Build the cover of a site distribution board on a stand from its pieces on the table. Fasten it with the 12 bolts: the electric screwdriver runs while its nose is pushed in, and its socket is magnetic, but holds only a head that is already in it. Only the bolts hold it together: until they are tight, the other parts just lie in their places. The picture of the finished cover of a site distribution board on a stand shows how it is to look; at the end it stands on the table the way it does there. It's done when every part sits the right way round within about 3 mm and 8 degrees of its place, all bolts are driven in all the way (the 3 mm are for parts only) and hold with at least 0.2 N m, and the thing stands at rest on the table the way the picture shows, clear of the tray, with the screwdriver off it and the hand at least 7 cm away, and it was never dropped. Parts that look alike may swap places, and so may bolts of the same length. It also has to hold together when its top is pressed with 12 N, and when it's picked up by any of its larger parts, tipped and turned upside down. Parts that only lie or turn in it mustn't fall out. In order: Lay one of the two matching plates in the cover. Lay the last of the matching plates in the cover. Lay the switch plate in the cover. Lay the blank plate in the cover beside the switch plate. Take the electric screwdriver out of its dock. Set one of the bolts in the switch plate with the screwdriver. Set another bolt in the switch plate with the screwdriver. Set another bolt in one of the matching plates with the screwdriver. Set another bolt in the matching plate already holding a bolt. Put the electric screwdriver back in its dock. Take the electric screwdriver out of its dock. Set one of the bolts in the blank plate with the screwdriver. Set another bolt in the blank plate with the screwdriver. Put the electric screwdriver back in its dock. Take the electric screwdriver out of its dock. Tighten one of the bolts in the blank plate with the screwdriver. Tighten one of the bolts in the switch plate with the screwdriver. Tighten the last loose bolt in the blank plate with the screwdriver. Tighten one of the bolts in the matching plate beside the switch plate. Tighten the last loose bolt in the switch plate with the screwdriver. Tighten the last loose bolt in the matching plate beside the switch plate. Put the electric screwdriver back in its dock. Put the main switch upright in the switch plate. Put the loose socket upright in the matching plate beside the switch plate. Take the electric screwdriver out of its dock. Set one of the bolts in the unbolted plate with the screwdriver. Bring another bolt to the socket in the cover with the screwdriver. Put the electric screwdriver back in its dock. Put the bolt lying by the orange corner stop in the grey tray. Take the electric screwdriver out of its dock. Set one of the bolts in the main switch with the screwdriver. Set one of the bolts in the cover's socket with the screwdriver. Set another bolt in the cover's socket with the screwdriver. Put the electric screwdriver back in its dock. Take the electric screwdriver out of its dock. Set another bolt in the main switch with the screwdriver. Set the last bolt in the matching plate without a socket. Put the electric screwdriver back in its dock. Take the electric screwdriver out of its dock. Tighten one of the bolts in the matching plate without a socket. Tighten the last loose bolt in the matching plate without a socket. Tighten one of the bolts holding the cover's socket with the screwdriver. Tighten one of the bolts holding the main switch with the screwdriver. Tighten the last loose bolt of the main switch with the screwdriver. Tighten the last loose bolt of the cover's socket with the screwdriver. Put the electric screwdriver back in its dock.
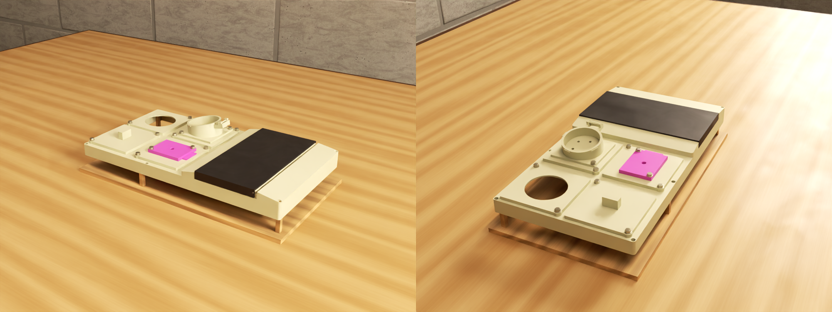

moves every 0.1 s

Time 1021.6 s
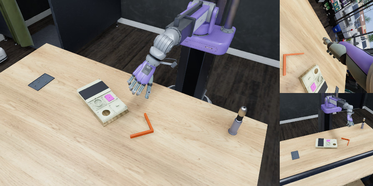C545 R503678434472593524453508412000t564595580i523589610m505593616r486587611l468577596e536632472

R547499484505490506500
R549499486505490507500
R550498488505490507500
R551498488504490507500
